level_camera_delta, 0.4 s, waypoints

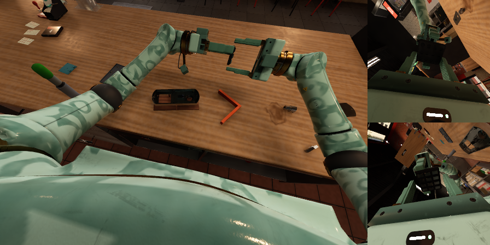R 163 273 362, -95 4 31, -15 80 -58, 69. L 146 264 376, 95 -3 -30, 26 60 76, 59. Base. Camera 506, 0 91 41, 100 0 0

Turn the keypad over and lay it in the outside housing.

R505500498500500500500 L500499500500500500490
